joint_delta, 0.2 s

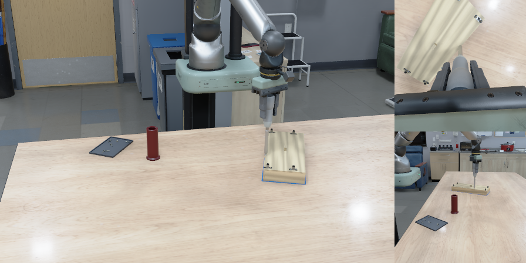R joints 11 43 28 92 -24 51 2, 599 84 190, 0 0 -100, 41 -91 0, 35. Torso joints 564. Base. Camera 2040 -420 771, -90 17 -39, 19 98 0

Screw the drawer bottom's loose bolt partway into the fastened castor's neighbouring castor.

R504503509499492503467490
